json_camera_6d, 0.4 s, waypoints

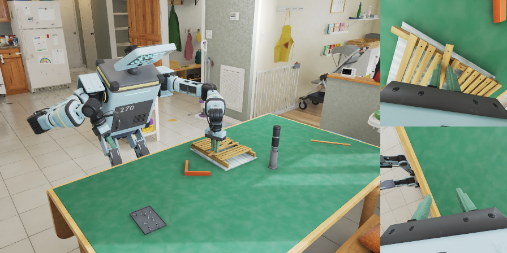R -388 83 1462, 31 81 50, 49 32 -81, 60. L 139 130 1664, 1 92 38, -80 -22 55, 15. Base. Camera 804, 0 -93 -37
{"right": {"position": [-0.388, 0.083, 1.462], "rotation": [0.814, -0.496, 0.304, 0.495, 0.315, -0.810], "gripper": 0.060}, "left": {"position": [0.139, 0.130, 1.664], "rotation": [-0.595, 0.312, -0.741, -0.804, -0.221, 0.553], "gripper": 0.015}, "base": [0.000, 0.000, 0.000]}

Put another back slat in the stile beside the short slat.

{"right": {"position": [-0.388, 0.083, 1.462], "rotation": [0.814, -0.495, 0.304, 0.495, 0.316, -0.810], "gripper": 0.060}, "left": {"position": [0.140, 0.114, 1.659], "rotation": [-0.606, 0.303, -0.736, -0.796, -0.225, 0.562], "gripper": 0.000}, "base": [0.000, 0.000, 0.000]}
